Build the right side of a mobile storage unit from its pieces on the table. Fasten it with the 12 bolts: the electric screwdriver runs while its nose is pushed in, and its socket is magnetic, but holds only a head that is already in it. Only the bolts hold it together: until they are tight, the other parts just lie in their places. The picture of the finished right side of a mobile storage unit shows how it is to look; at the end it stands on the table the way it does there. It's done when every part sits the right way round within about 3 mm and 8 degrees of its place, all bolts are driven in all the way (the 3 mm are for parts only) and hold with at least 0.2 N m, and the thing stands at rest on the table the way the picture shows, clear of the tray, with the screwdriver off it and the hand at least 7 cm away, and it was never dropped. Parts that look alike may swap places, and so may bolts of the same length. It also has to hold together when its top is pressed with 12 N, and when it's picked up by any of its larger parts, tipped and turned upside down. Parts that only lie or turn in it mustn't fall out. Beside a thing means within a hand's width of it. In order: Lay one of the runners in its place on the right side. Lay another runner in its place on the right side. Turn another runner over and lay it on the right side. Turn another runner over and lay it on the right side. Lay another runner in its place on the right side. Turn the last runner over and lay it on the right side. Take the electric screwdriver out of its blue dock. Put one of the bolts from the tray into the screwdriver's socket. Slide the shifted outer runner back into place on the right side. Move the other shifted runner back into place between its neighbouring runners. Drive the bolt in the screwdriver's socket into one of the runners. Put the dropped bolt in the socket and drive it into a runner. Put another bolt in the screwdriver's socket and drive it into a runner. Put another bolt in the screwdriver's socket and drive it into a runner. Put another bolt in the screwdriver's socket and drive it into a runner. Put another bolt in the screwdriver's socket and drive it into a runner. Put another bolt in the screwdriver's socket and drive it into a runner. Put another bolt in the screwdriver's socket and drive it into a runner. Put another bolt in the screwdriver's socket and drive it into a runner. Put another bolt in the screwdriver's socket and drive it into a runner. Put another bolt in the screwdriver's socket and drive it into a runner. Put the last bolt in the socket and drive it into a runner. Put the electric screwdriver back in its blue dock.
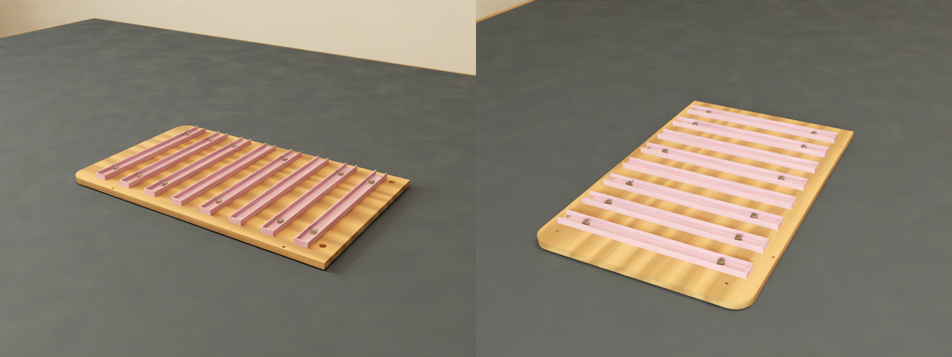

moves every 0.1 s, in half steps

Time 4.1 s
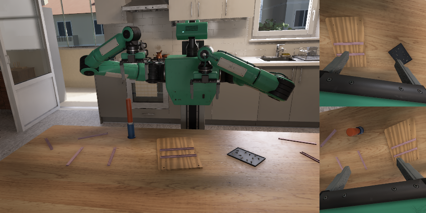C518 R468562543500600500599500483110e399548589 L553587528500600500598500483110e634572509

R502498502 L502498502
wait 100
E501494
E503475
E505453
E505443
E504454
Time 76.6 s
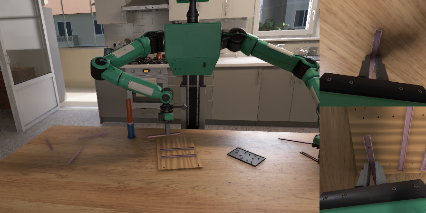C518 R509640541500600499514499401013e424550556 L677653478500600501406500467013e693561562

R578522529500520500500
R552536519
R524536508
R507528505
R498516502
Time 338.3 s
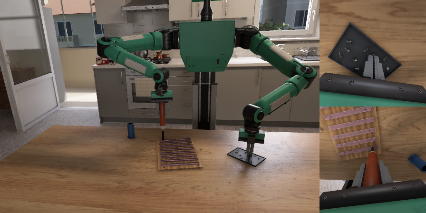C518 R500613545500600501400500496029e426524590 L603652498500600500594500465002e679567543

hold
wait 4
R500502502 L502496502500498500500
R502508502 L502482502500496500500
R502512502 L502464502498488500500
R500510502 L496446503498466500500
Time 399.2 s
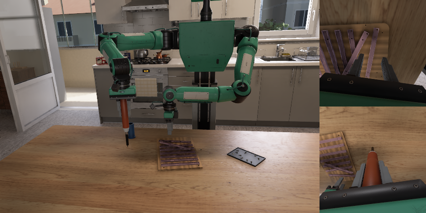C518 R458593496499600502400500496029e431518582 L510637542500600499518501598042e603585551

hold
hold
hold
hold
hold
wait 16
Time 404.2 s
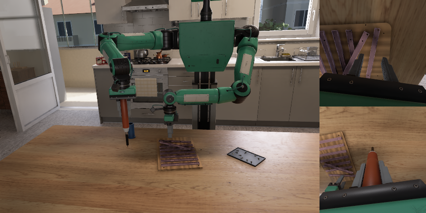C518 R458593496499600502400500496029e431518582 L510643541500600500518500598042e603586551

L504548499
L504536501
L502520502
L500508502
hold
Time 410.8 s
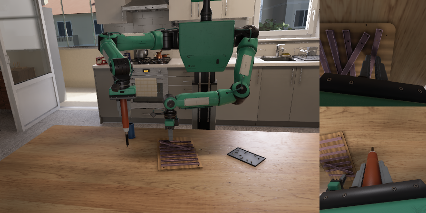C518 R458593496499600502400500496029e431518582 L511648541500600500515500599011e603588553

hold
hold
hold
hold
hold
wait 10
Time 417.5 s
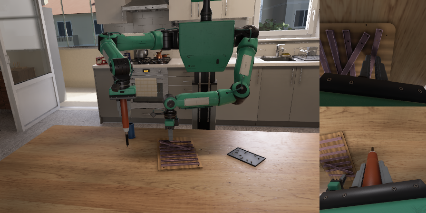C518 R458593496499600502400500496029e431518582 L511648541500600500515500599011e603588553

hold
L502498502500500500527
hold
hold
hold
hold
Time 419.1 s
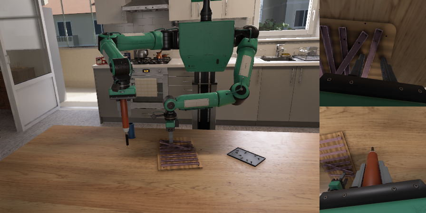C518 R458593496499600502400500496029e431518582 L511651543501600500507500600038e603590555

hold
hold
L502500512
hold
hold
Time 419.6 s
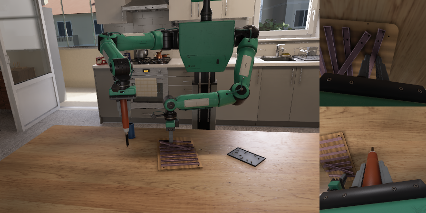C518 R459594496499600502400500496029e431518582 L511650541501600499508501600015e603590554

L502500512502500502495
hold
hold
L502500512504498499500
hold
hold
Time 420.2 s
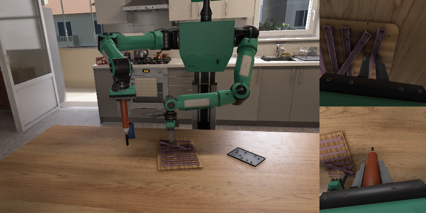C518 R458594496499600502400500496029e431518582 L511650541500600498508502600015e603590554

hold
hold
hold
hold
hold
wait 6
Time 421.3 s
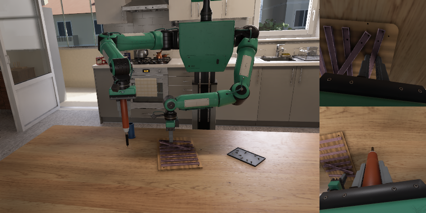C518 R458594496499600502400500496029e431518582 L511650541500600498508502600015e603590554

hold
hold
hold
hold
hold
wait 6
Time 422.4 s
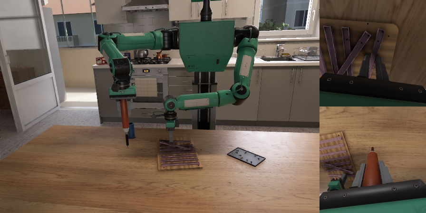C518 R458594496499600502400500496029e431518582 L511650542500600499508501600015e603590554

hold
hold
hold
hold
hold
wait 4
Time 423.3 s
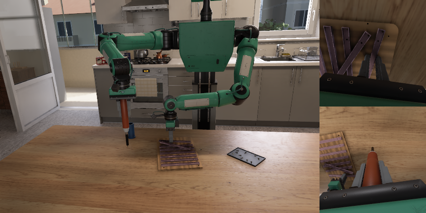C518 R458594496499600502400500496029e431518582 L511650542500600499508501600015e603590554

hold
hold
hold
hold
hold
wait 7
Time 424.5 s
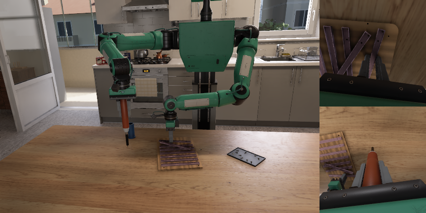C518 R458594496499600502400500496029e431518582 L511650542500600499508501600015e603590554

hold
hold
hold
hold
hold
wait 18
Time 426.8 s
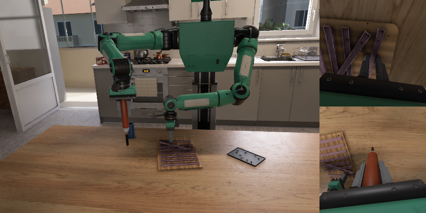C518 R458594496499600502400500496029e431518582 L511650542500600499508501600014e603590554

L502500512502500500521
hold
hold
hold
hold
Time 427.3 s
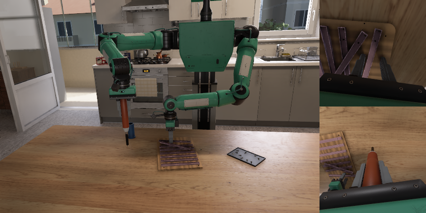C518 R458593496499600502400500496029e431518582 L511651543501600499508501600035e603590555

hold
L502496502
L502484498
L505474495500502502500
L529474489500506500500
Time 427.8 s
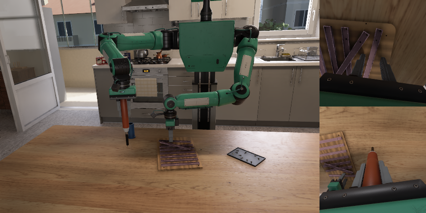C518 R458593496500600502400500496029e431518582 L511648542500600500508500600035e604589554

L558484484500510500490
L576490481500512500500
L578492484500510500500
L561496489500508500500
L537502493
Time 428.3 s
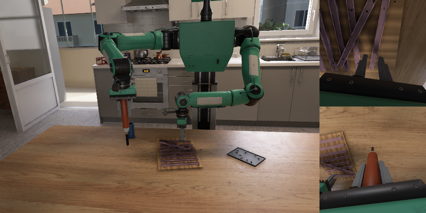C518 R459593496499600502400499496029e431518582 L527646538500600499517501599025e620589548

L516502499
hold
L502500502
hold
hold
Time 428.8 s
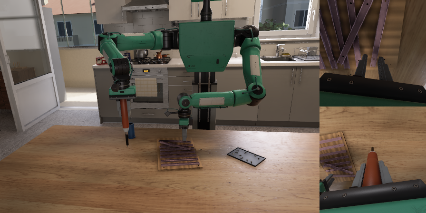C518 R458593496499600502400500496029e431518582 L529646537500600500517500598025e622589548

hold
hold
hold
hold
hold
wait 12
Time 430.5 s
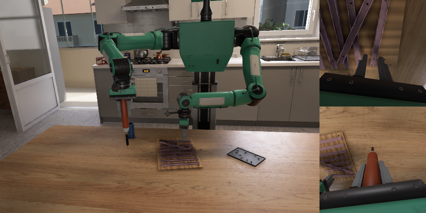C518 R458593496499600502400500496029e431518582 L529646537500600500517500598025e622589548

hold
hold
hold
hold
hold
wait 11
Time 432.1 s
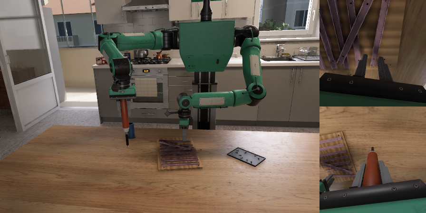C518 R458593496499600502400500496029e431518582 L529646537500600500517500598025e622589548

hold
hold
hold
hold
hold
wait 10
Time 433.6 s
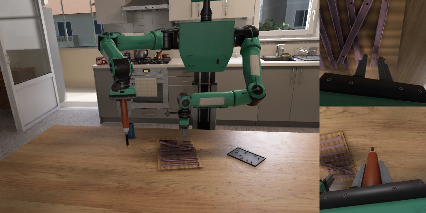C518 R458593496499600502400500496029e431518582 L529646537500600500517500598025e622589548

hold
hold
hold
hold
hold
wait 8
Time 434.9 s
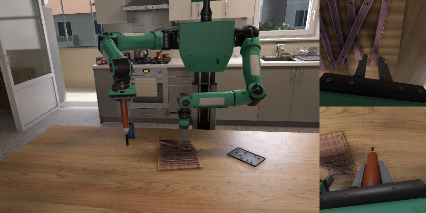C518 R458593496499600502400500496029e431518582 L529646537500600500517500598025e622589548

hold
hold
hold
hold
hold
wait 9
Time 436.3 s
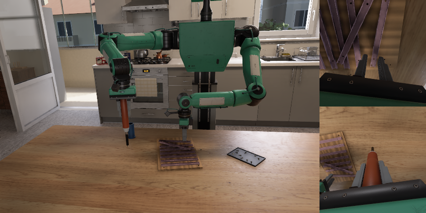C518 R458593496499600502400500496029e431518582 L529646537500600500517500598025e622589548

hold
hold
hold
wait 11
L505504505
L506510509500498500500
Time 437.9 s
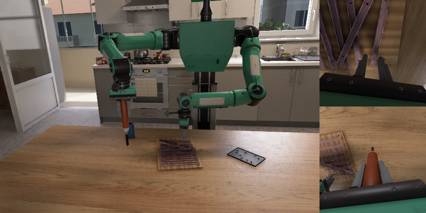C518 R458593496499600502400500496029e431518582 L529647538500600500517500598025e622590548

L506514509
L505512505
L503510504
L502510502
hold
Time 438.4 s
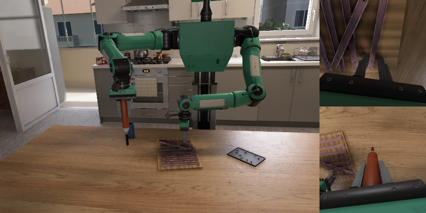C518 R458593496499600502400500496029e431518582 L530650539500600500517500599025e622591549

L502500502
L502498502500500500485
hold
hold
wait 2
L503498504500500500496
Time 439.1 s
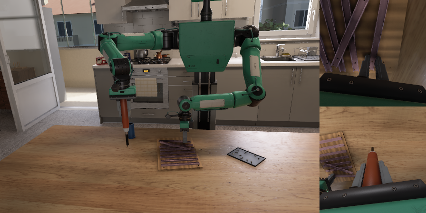C518 R458593496499600502400500496029e431518582 L530651539500600500516500599014e622591549

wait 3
L503496504
L503494504502500498500
L503494506502498498500
L503492508499498496500
L504492510499496496500
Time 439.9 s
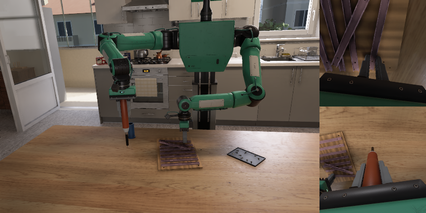C518 R458594496500600502400500496029e431518582 L530650539502600499515501599014e622591549

L504490513501494496500
L503492518502492498500
L504494522500488500500
L503498518500488500500
L503498516500486500500
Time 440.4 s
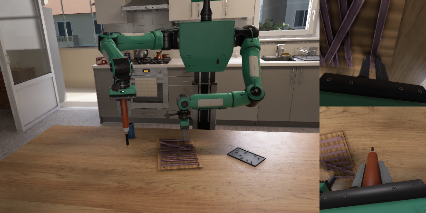C518 R459593496499600502400500496029e431518582 L530649543504600500506500600013e621592551

L501498516500486500500e497512515
L501498516500488500500
L502498514500492500500
L502498510500494500500
L503498506500496500500
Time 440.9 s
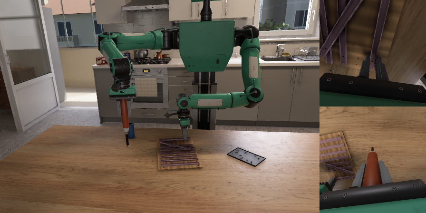C518 R458593496499600502400500496029e431518582 L530649546504600500497500600013e621594553

hold
L502498502
hold
hold
hold
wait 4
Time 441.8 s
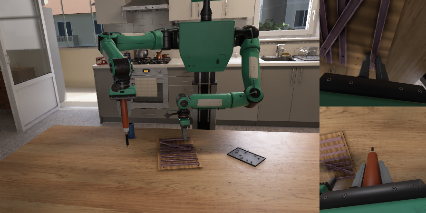C518 R458593496499600502400500496029e431518582 L530649546504600500497500600013e621594553

hold
hold
hold
hold
hold
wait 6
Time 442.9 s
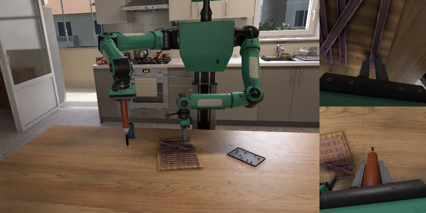C518 R458593496499600502400500496029e431518582 L530649546504600500497500600013e621594553

hold
hold
hold
hold
hold
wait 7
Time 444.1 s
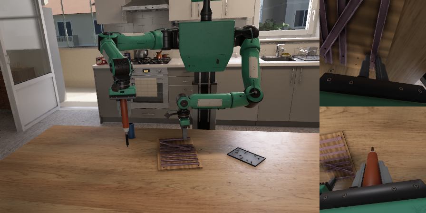C518 R458593496499600502400500496029e431518582 L530649546504600500497500600013e621594553

hold
hold
hold
hold
hold
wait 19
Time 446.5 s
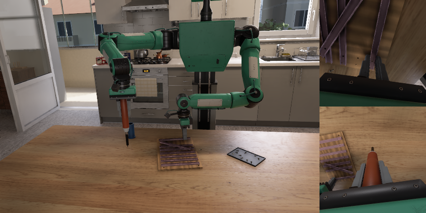C518 R458593496499600502400500496029e431518582 L530649546504600500497500600013e621594553

hold
hold
hold
hold
hold
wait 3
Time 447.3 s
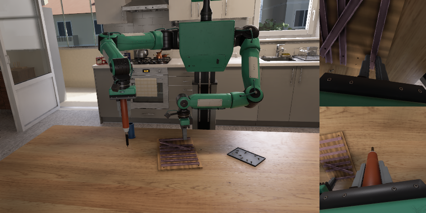C518 R458593496499600502400500496029e431518582 L530649546504600500497500600013e621594553

hold
hold
hold
hold
hold
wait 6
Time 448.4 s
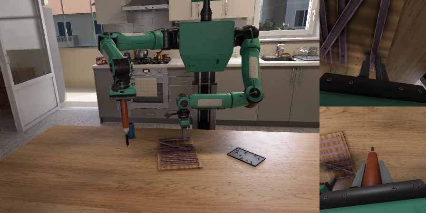C518 R458593496499600502400500496029e431518582 L530649546504600500497500600013e621594553

hold
hold
hold
hold
hold
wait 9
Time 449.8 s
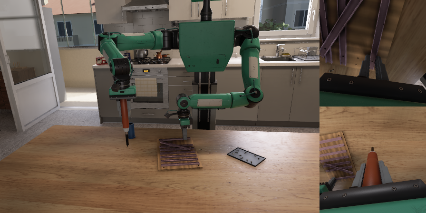C518 R458593496499600502400500496029e431518582 L530649546504600500497500600013e621594553

hold
hold
hold
hold
hold
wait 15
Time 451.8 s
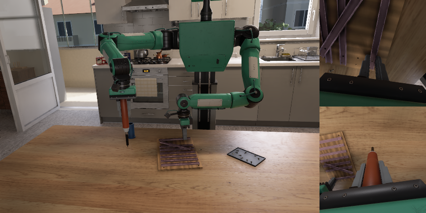C518 R458593496499600502400500496029e431518582 L530649546504600500497500600013e621594553

hold
hold
hold
hold
hold
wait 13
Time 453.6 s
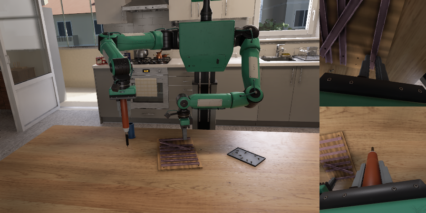C518 R458593496499600502400500496029e431518582 L530649546504600500497500600013e621594553

hold
hold
hold
hold
hold
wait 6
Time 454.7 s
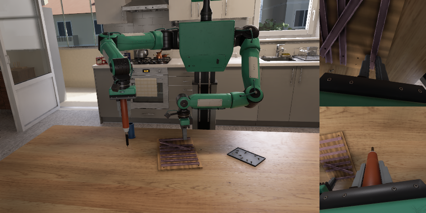C518 R458593496499600502400500496029e431518582 L530649546504600500497500600013e621594553

hold
hold
hold
hold
hold
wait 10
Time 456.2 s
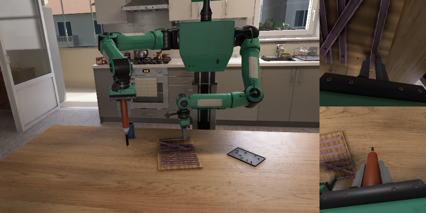C518 R458593496499600502400500496029e431518582 L530649546504600500497500600013e621594553

hold
hold
hold
hold
hold
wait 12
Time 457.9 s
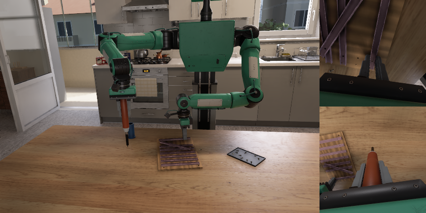C518 R458593496499600502400500496029e431518582 L530649546504600500497500600013e621594553

hold
hold
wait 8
L502498502500498502500
L504500501
L504500501500498502500
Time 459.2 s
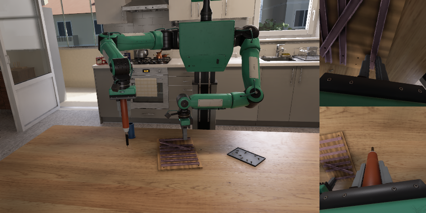C518 R458593496499600502400500496029e431518582 L531650545503600501496499600013e622594554

hold
hold
hold
hold
hold
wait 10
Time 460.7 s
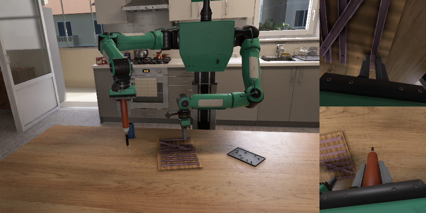C518 R458593496499600502400500496029e431518582 L531650545503600501496499600013e622595554

hold
hold
hold
hold
hold
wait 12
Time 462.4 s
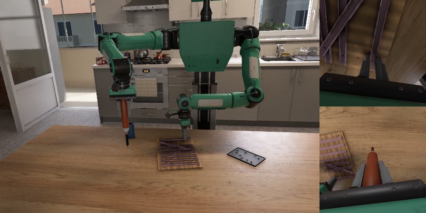C518 R458593496499600502400500496029e431518582 L531650545503600501496499600013e622595554

hold
hold
hold
hold
hold
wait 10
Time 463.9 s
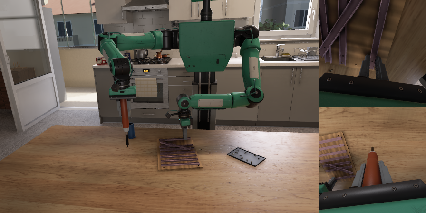C518 R458593496499600502400500496029e431518582 L531650545503600501496499600013e622595554

hold
hold
hold
hold
hold
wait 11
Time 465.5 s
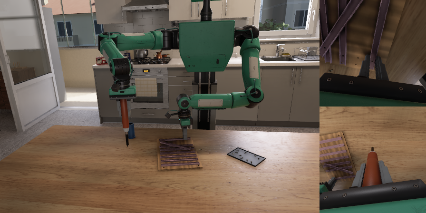C518 R458593496499600502400500496029e431518582 L531650545503600501496499600013e622595554

hold
hold
hold
hold
hold
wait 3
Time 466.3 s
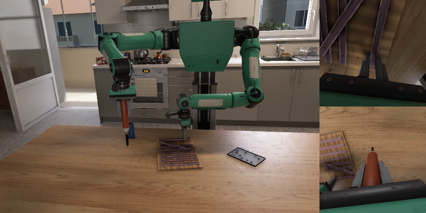C518 R458593496499600502400500496029e431518582 L531650545503600501496499600013e622595554

hold
hold
L502500502
L502502500
hold
L502502502
